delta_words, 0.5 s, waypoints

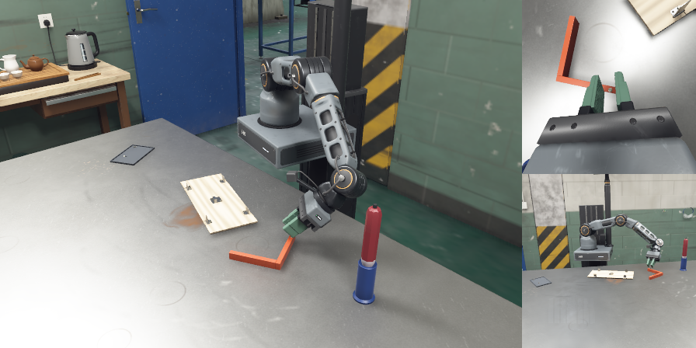R 66 665 970, -73 68 1, 1 0 100, 21. Base. Camera 1477, -1 47 88, 100 2 0

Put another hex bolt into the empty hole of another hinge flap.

R right 8 down 3 near 2 tipnear 4 cw 12 tipright 35 B500500500
